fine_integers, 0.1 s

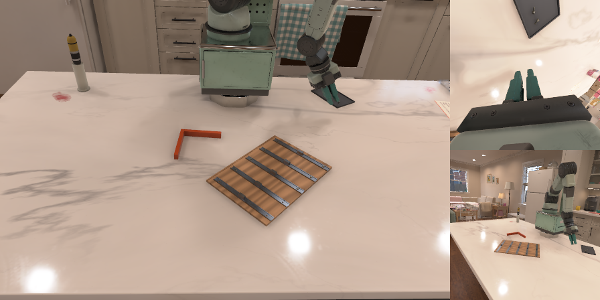R 139 341 71, 12 49 -86, -19 86 47, 13. Camera 1155 -93 649, -78 5 -62, 3 100 4
13875,34132,7110,-2301,28692,7441,1252

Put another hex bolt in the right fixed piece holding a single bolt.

10532,35714,6888,-6160,26862,7763,1252
